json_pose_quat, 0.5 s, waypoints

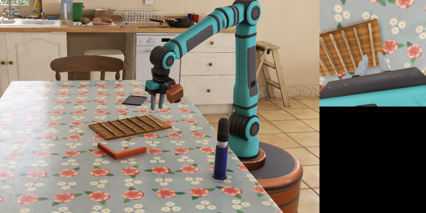R 649 -42 844, -3 -15 -99, -98 17 1, 29. Base. Camera 1828 1266 1395, -64 -70 -30, -74 67 3
{"arm": {"position": [0.649, -0.042, 0.844], "rotation": [0.063, 0.641, -0.763, 0.049], "gripper": 0.029}, "base": [0.000, 0.000, 0.000]}

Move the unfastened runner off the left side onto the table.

{"arm": {"position": [0.646, -0.062, 0.786], "rotation": [0.004, 0.603, -0.798, -0.003], "gripper": 0.016}}
